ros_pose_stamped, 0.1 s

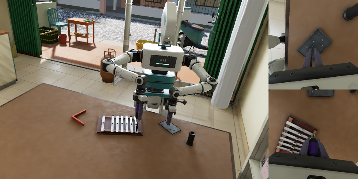R 539 -170 889, 19 1 -98, 89 42 18, 30. L 442 65 792, 0 0 -100, 100 0 0, 10. Base. Camera 1704 -251 1703, -89 3 -46, -2 100 9
right_pose: {position: {x: 0.5388, y: -0.1696, z: 0.8890}, orientation: {x: 0.538, y: 0.838, z: 0.055, w: 0.077}}
right_gripper: {position: 0.0304}
left_pose: {position: {x: 0.4422, y: 0.0648, z: 0.7916}, orientation: {x: 0.708, y: 0.706, z: 0.002, w: 0.000}}
left_gripper: {position: 0.0098}
base: {forward: 0.0000, left: 0.0000, turn_left: 0.000}

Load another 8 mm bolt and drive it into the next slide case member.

right_pose: {position: {x: 0.5243, y: -0.1713, z: 0.8865}, orientation: {x: 0.536, y: 0.828, z: 0.098, w: 0.132}}
right_gripper: {position: 0.0208}
left_pose: {position: {x: 0.4425, y: 0.0649, z: 0.7912}, orientation: {x: 0.708, y: 0.706, z: 0.002, w: 0.000}}
left_gripper: {position: 0.0100}
base: {forward: 0.0001, left: 0.0000, turn_left: 0.000}
